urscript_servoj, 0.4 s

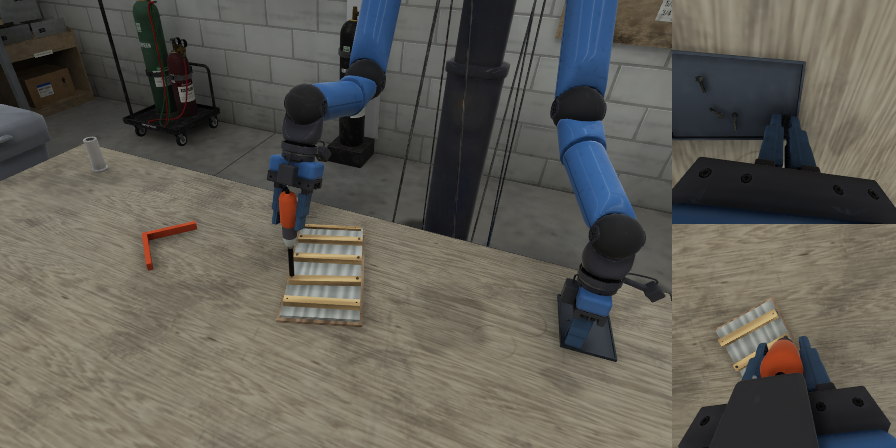R joints -2 21 83 -1 -83 -2, 645 -200 177, 37 -1 -93, 5 -100 3, 39. L joints 18 21 57 2 -71 -110, 551 362 18, 12 1 -99, 99 -2 12, 10. Torso joints 762. Base. Camera 1239 183 665, -74 -35 -58, -43 90 1
servoj([-0.0336, 0.3737, 1.4487, -0.0176, -1.4410, -0.0265]) # right
rq_move(150) # right
servoj([0.3130, 0.3685, 0.9947, 0.0282, -1.2439, -1.9133]) # left
rq_move(229) # left
set_torso([0.762])
set_base([0.000, 0.000, 0.0000])

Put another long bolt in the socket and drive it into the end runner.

servoj([-0.0322, 0.3745, 1.4261, -0.0146, -1.4227, -0.0250]) # right
rq_move(252) # right
servoj([0.3112, 0.3739, 0.9858, 0.0270, -1.2420, -1.9112]) # left
rq_move(235) # left
set_base([0.000, 0.000, 0.0002])
